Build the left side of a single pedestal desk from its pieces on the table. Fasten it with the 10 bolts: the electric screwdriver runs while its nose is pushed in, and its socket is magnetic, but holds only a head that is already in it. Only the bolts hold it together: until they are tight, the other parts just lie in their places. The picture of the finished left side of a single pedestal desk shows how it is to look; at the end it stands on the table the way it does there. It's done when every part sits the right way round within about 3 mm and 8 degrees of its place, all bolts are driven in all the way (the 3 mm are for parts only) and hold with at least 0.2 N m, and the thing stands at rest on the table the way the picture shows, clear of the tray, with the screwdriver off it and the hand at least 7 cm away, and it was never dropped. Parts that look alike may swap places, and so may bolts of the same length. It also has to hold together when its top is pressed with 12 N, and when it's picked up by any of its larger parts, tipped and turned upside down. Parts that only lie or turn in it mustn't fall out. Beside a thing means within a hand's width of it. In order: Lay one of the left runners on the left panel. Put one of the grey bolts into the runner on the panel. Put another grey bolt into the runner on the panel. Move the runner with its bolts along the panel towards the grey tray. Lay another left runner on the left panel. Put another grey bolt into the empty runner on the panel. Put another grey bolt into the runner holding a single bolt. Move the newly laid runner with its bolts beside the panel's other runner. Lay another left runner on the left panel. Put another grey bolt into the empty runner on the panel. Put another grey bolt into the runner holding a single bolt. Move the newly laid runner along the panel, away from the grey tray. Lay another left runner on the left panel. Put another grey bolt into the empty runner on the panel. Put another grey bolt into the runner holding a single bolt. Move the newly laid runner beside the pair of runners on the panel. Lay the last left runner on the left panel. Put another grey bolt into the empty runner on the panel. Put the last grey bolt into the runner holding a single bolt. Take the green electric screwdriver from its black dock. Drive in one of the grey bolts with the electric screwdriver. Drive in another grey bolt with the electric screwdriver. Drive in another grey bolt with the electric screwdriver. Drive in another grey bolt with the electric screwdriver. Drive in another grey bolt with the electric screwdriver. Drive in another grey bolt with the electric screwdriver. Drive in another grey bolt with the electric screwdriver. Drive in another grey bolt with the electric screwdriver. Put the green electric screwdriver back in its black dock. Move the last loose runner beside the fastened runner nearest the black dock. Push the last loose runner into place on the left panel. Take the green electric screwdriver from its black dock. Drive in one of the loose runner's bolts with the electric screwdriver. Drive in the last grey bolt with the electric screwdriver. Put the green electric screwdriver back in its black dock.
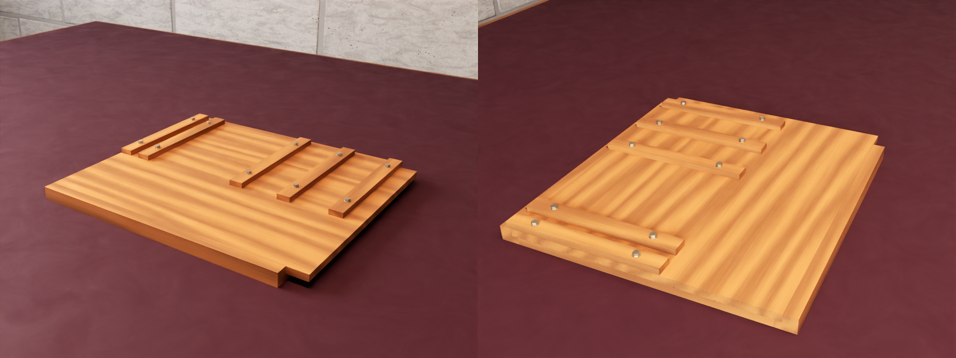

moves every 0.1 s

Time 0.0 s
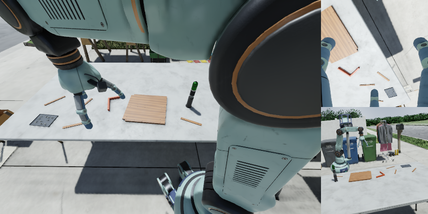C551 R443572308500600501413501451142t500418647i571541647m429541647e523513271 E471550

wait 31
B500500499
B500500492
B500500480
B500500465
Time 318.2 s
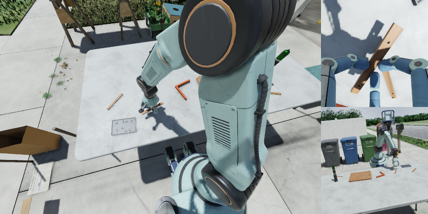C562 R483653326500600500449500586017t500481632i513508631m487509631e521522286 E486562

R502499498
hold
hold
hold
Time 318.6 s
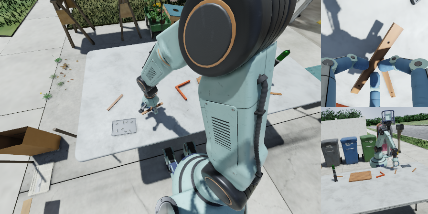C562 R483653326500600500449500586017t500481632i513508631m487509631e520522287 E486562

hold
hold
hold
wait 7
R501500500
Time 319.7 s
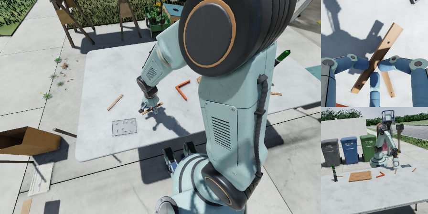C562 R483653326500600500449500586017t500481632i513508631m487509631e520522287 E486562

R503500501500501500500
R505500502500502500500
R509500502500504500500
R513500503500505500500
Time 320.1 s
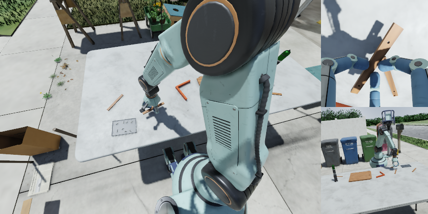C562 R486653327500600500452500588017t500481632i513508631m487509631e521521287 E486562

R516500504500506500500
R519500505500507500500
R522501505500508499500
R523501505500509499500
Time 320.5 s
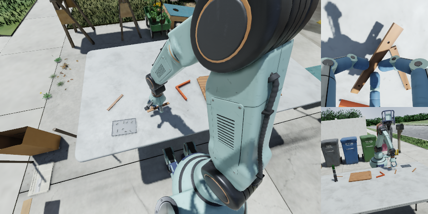C562 R494653329500600500462500592017t500481632i513508631m487509631e524520287 E486562

R524500506500510499500
R524500506500509499500
R523500505500509500500
R523500505501509500500
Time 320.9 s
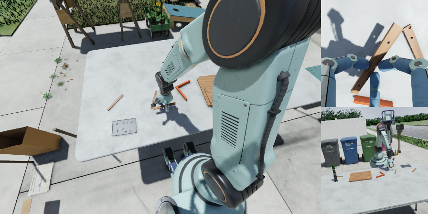C562 R504653331500600500476500597017t500481632i513508631m487509631e529519288 E486562

R524500505501509499500
R524500505500509499500
R524500506500509499500
R524500506500509499500
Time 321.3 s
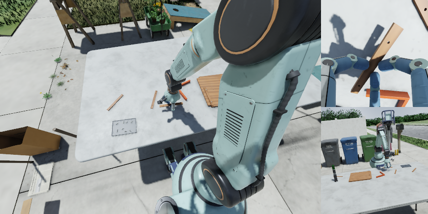C562 R515653333501600500489500599017t500481632i513508631m487509631e533519288 E486562

R524500506500509500500
R523500506500509500500
R523500506501509499500
R523500506501509499500
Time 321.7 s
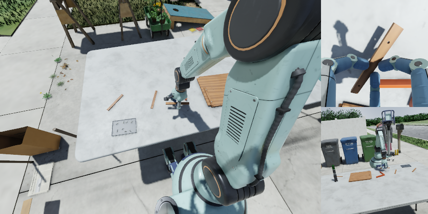C562 R525653336501600500503500600017t500481632i513508631m487509631e536518289 E486562

R523500506500509499500
R524500506500509499500
R523500506500509500500
R523500506500509500500
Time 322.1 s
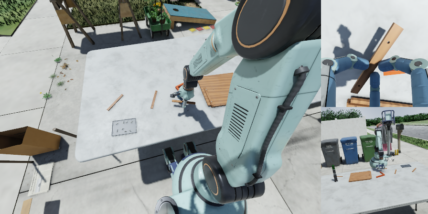C562 R536653339501600500517500598017t500481632i513508631m487509631e540519290 E486562

R524500506501509499500
R524500505501509499500
R523500505500509499500
R523500505500509500500
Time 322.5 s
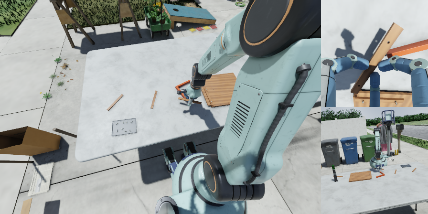C562 R546653341502600501531499595017t500481632i513508631m487509631e544519291 E486562

R524500505500509500500
R525500506500509499500
R524500506500509499500
R524499506501510499500
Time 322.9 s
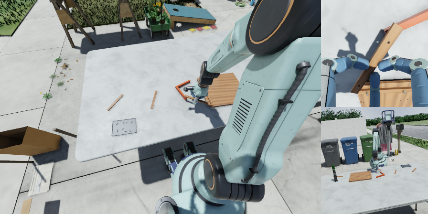C562 R557653343502600500544499590017t500481632i513508631m487509631e548520293 E486562

R524499506501509499500
R523500505500509500500
R523501505500509500500
R525500506500509499500
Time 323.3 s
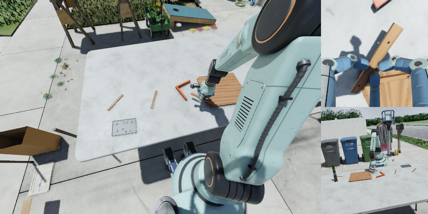C562 R567653346502600500556498583017t500481632i513508631m487509631e552522295 E486562

R524500506501509499500
R523500506501509499500
R524500506500509500500
R524500506500509500500
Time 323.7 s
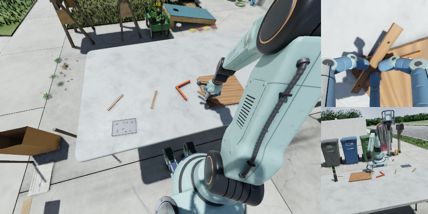C562 R578653349503600500567498574017t500481632i513508631m487509631e557523297 E486562

R524501505501509499500
R524501506501509499500
R523500506500509500500
R523500506500509500500
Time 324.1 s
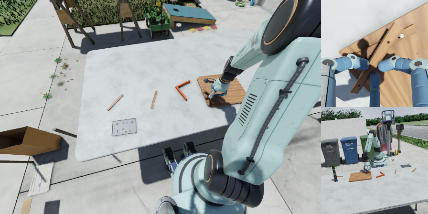C562 R588653351503600501577497564017t500481632i513508631m487509631e561526299 E486562

R523500506501509499500
R524499506501509499500
R524499505500509499500
R524500506500509500500
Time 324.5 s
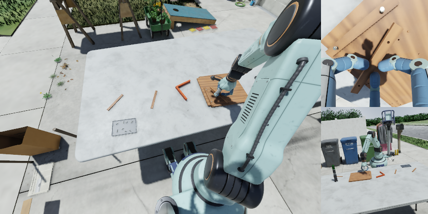C562 R599653354504600500585496553017t500481632i513508631m487509631e566528301 E486562

R523500506501509500500
R523500505501509499500
R524500506501509499500
R524501506500509500500
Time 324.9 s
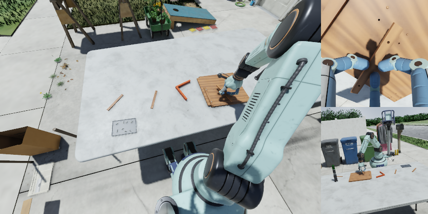C562 R609653356505600501591495540017t500481632i513508631m487509631e572532303 E486562

R524501506500509500500
R524501505501510499500
R523500505501509499500
R521501505500508500500
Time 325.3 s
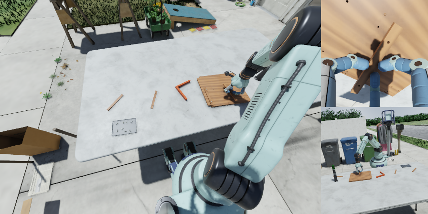C562 R620653359505600501596495527017t500481632i513508631m487509631e577536304 E486562

R519503505500507500500
R516506504501506500500
R512508503501505499500
R508509502500503499500
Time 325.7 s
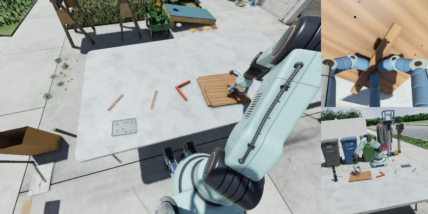C562 R627656360505600501598495517017t500481632i513508631m487509631e581540306 E486562

R504509501500502500500
R502509500
R501507500
R500505500
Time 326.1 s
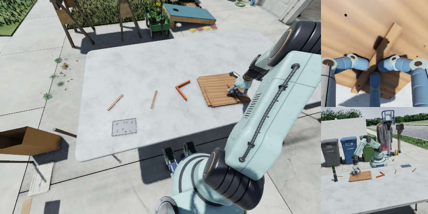C562 R628659361505600501599495515017t500481632i513508631m487509631e583542308 E486562

R499504500
hold
R500501500
hold
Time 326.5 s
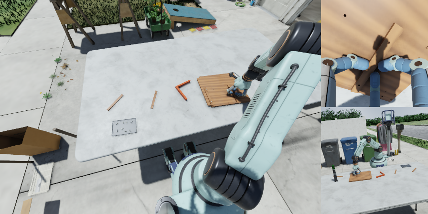C562 R628660361505600501599495515017t500481632i513508631m487509631e583543308 E486562

hold
hold
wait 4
R500500501
R500499501
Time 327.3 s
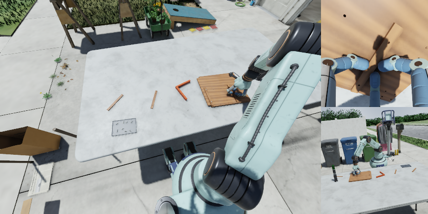C562 R628660361505600501599495515017t500481632i513508631m487509631e583543308 E486562

Rt500501499i501499500m500499500
Rt500499500i503501501m497501501
Rt500498501i505502502m495502502
hold
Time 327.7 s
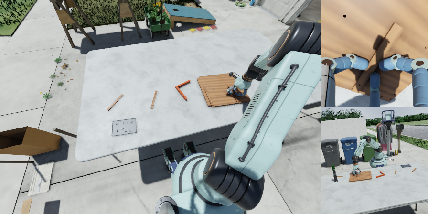C562 R628660361505600501599495515022t500480632i516510632m484510632e583543308 E486562

Ri503501501
hold
R500499500
hold
R500496500
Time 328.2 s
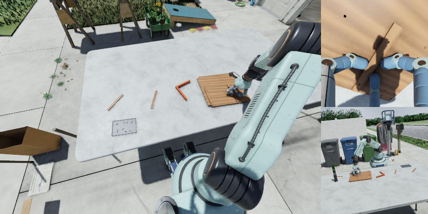C562 R628660361505600501599495515025t500479633i518510633m482511633e583543308 E486562

R500492500t500497500i503502500m497501500
R500482499t500493500i506504500m494503500
R500473499m494503500
R500479500i504502500
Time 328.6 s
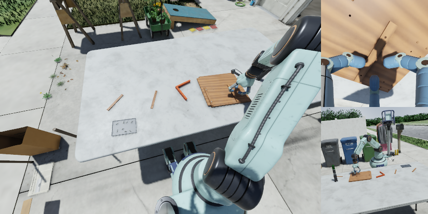C562 R628652361505600501599495515036t500473633i522513633m478513633e581539305 E486562

hold
hold
hold
hold
hold
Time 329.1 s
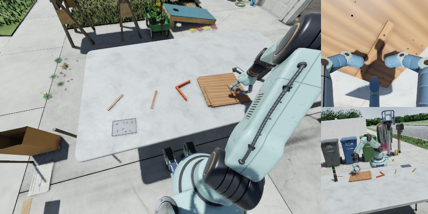C562 R628650361505600501599495515040t500472633i524514633m476514633e581538305 E486562

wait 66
R499500499500499500500
R494500498500497500500
R488500496500493500500
R478500492499487500500
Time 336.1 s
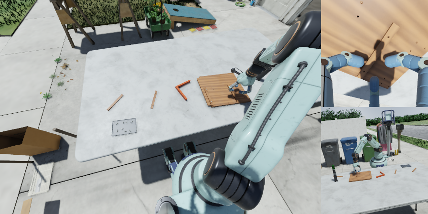C562 R626651360505600501598495521040t500472633i524514633m476514633e579537304 E486562

R468500489499481500500t500501500i499500500m501500500
R459501486499476500500t500504499i496498498m504498498
R452502484499473500500t500507497i492495496m508496496
R450502483498472501500t500509496i489493494m511493494
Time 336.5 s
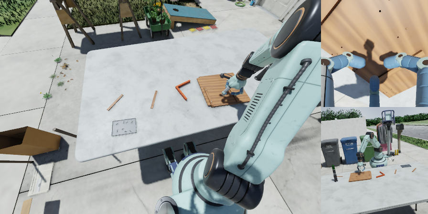C562 R608651354505600501585495553032t500476632i521512631m479512631e570529300 E486562

R451502483498471501500
R451501483498471500500t500496502i505503503m495502503
R451501483498472500500t500495504i505503505m495503505
R450501483499471501500t500497503i505503504
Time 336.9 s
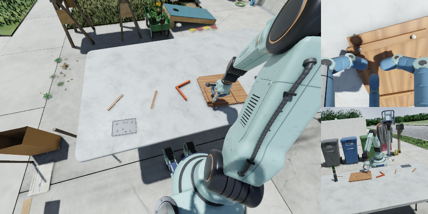C562 R586652346505600501553497585027t500477632i518510631m482510631e559523295 E486562

R451501484499471501500m499501502
R451501483498472501500
R451501483498472501500
R451501483499471501500
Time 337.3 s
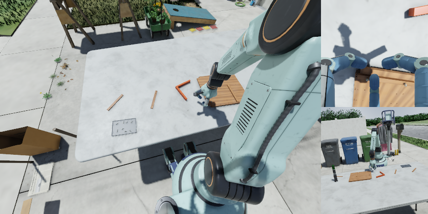C562 R564652339504600501512499599029t500477633i519511632m481511633e550518290 E486562

R451502482499471501500t500501500m501500500
R451502482498472501500t500503499i497498499m504498498
R452502484498472501500t500506497i493496496m507496495
R451502483499471501500t500508496i490495494m510494494
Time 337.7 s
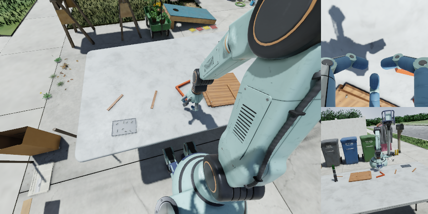C562 R543653331504600500468501595022t500480631i517509631m484509631e542516286 E486562

R450502482499471501500i493496496m507496496
R450501482499471501500t500496503i504503504m495503504
R451501482499471501500t500495504i505503505m495503505
R451501483499472501500t500498503
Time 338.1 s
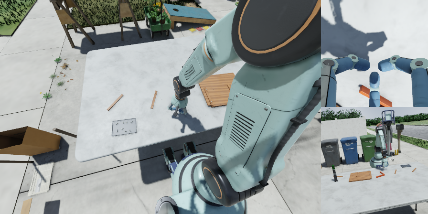C562 R521653323503600501430502571019t500481632i515509631m485508631e535515283 E486562

R451501483499472501500
R450502483498471501500t500501500
R450502483498471502500
R450501483499471502500
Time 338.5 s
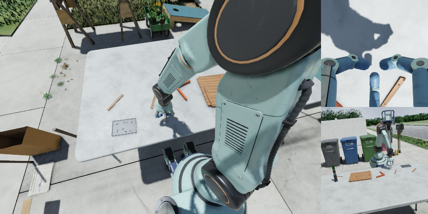C562 R499654316502600500406502534020t500482633i516509632m485509632e527517282 E486562

R450501484499471501500
R449501484499472501500t500503498i497498498m503498498
R450501484499472501500t500506496i493496495m508496495
R450501483499471501500t500509495i489493493m511493492
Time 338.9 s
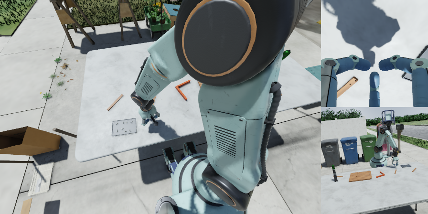C562 R477654308502600500400502491013t500485631i513508630m488507631e517520281 E486562

R450501483499471501500m509495494
R450500483500471502500t500504499i495497498m505497498
R450500483500471502500t500495505i506504506m493504507
R452501483499472501500m493504506
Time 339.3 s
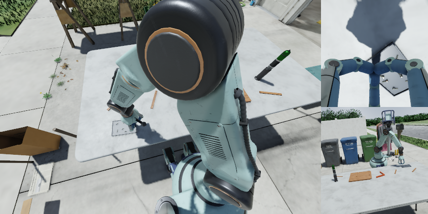C562 R455654301501600501414501448002t500490630i508504629m493504628e505524279 E486562

R454503484499474501500i505503504m494503504
R461503487500478501500
R471503490500483501500
R483503494500490501500
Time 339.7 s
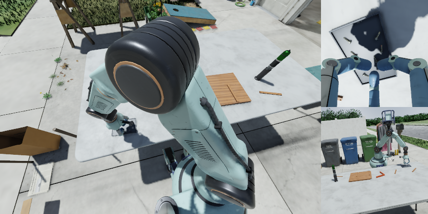C562 R438656295501600500437500422013t500486633i513507632m487507632e495530277 E486562

R492503497500495501500
R497502499
R499501500
hold
hold
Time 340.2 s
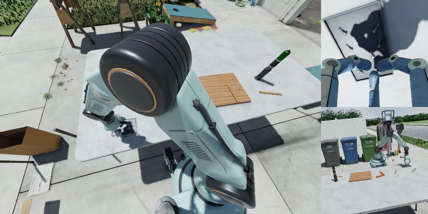C562 R436656294500600500440500420013t500485633i513507632m487507632e494531277 E486562

hold
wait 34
R501503501
R503507501500501500500
R503512501500502500500
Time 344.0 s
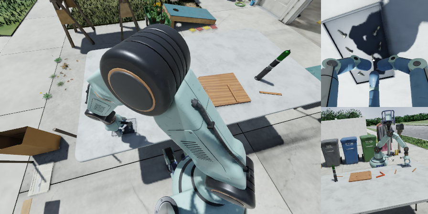C562 R437659294500600500439500420013t500485633i513507632m487507632e493532277 E486562

R503515502500502500500
R502514501
R501510500
hold
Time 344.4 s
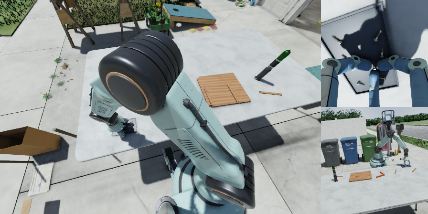C562 R437664295500600500438500421013t500486632i513507632m487507632e491534279 E486562

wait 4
Ri500501501
hold
Rt500499501
Rt500504501i496498501m504498501
R500502500i496498500
Rt500505500i496497500m504498500
Rt500505500i496497500m505498500
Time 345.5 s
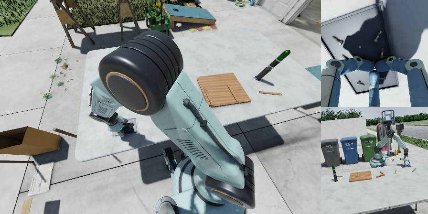C562 R437664295500600500438500421004t500490632i509505632m491505632e491534279 E486562

Rt500504500i496498500m504498500
Rt500500499i499500499m502499499
Rt500501497i496498496m504498496
Rt500504496i494497494m506496494
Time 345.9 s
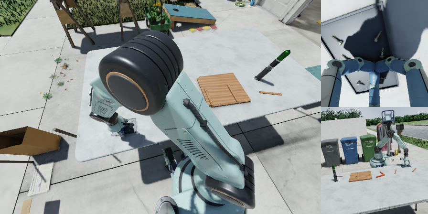C562 R437664295500600500438500421001t500492632i507504632m492504632e491534279 E486562

Ri494497496
Rt500504498m506497496
hold
hold
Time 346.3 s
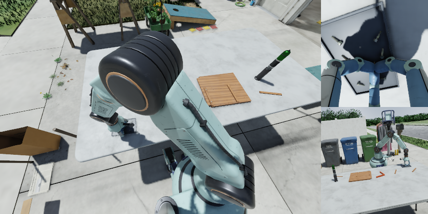C562 R437664295500600500438500421000t500492631i507504631m493504631e491535279 E486562

hold
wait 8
Rt500503499i495497497m505497497
R500498499t500502499m504497497
R500494500500501500500i496498498m503498498
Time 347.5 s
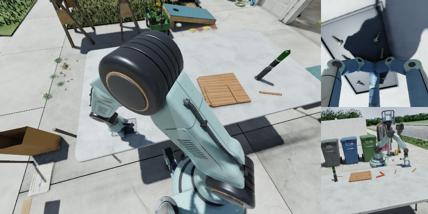C562 R437663295500600500438500421001t500492631i507504632m492504632e491534279 E486562

R499488504500503500500t500501499i497498498
R499485508500508500500
R498486513499516500500
R497490517499524500500t500502499
